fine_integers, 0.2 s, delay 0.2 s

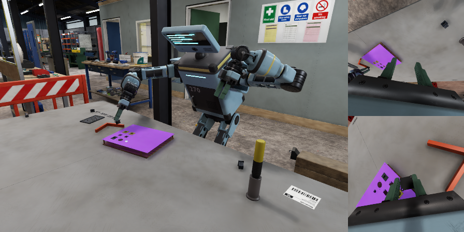R 675 -186 97, 57 5 -82, -33 -90 -29, 33. L 422 359 293, 36 -22 -91, 52 86 0, 49. Base. Camera 1261 911 523, -66 -68 -32, -72 70 0
67535,-18650,9743,-27616,6187,-8522,3269,42220,35900,29313,7301,26228,-1624,4913,0,0,0

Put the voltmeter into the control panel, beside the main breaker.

71521,-9888,9778,-27949,59,-10919,0,42221,35898,29321,7302,26220,-1632,4913,-2,-19,0
